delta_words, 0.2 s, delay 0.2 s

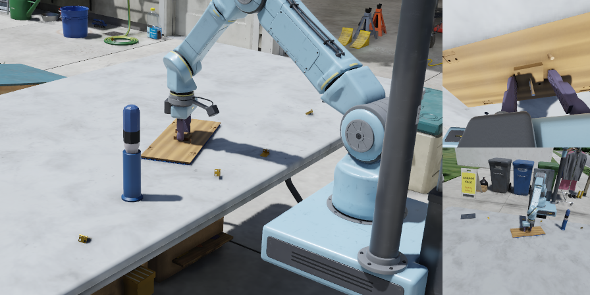R -81 655 1723, 0 100 0, 25 0 97, 48. Base. Camera 680, 1 37 93, 100 -4 0

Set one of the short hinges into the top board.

R up 34 tipaway 0
